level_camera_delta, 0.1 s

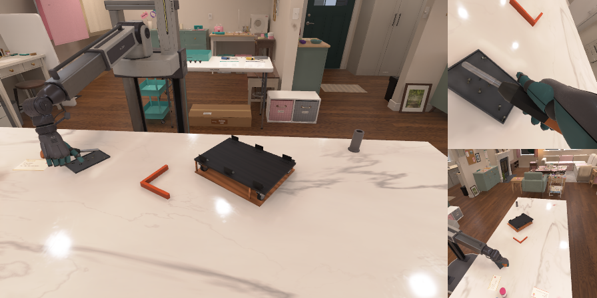R -637 544 794, -32 93 16, 70 35 -62, 0, tips 66 95 79, 21 40 86, 5 32 79, -11 31 74, -28 38 72. Base. Camera 573, 0 52 86, 100 1 0

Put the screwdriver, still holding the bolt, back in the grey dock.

R485498517500519501500t498500502i500498494m500500493r500500495l500500498 B500500500
